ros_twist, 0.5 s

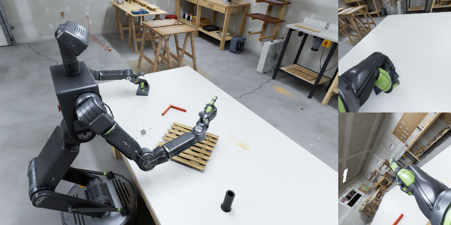R 649 -197 256, 24 97 9, 96 -25 13, 0, tips 69 93 79, 22 38 70, 5 32 60, -12 29 57, -27 39 70. L 553 388 34, 26 -34 -91, -76 -65 2, 0, tips 17 -36 106, 18 -58 108, 6 -43 74, -10 -40 66, -21 -39 59. Base. Camera -56 -1004 942, 41 70 -59, 88 -48 4

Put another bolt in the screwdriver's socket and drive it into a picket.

right_twist: {linear: {x: 0.011, y: -0.027, z: -0.026}, angular: {x: 0.03, y: -0.03, z: -0.02}}
right_gripper: {position: 0.000}
right_thumb: {thumb_x: 0.000, thumb_y: 0.000, thumb_z: 0.000}
right_index: {index_x: 0.000, index_y: 0.000, index_z: 0.000}
right_middle: {middle_x: 0.000, middle_y: 0.000, middle_z: 0.000}
right_ring: {ring_x: 0.000, ring_y: 0.000, ring_z: 0.000}
right_little: {little_x: 0.000, little_y: 0.000, little_z: 0.000}
left_twist: {linear: {x: -0.012, y: 0.069, z: -0.029}, angular: {x: 0.48, y: 0.40, z: 0.19}}
left_gripper: {position: 0.000}
left_thumb: {thumb_x: 0.000, thumb_y: 0.000, thumb_z: 0.000}
left_index: {index_x: 0.000, index_y: 0.000, index_z: 0.000}
left_middle: {middle_x: 0.000, middle_y: 0.000, middle_z: 0.000}
left_ring: {ring_x: 0.000, ring_y: 0.000, ring_z: 0.000}
left_little: {little_x: 0.000, little_y: 0.000, little_z: 0.000}
cmd_vel: {linear: {x: 0.000, y: 0.000}, angular: {z: 0.000}}
